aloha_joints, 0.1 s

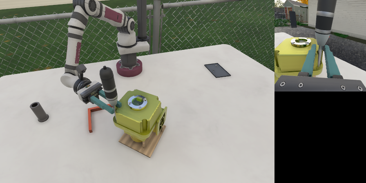R joints 41 55 95 67 99 0, 515 -134 204, 78 62 -3, 62 -78 0, 22. Camera 866 -125 561, -74 15 -65, 22 97 -4
[0.716, 0.954, 1.656, 1.169, 1.735, -0.008, 0.28]

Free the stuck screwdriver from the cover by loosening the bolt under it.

[0.686, 0.873, 1.855, 1.410, 1.639, -0.097, 0.28]
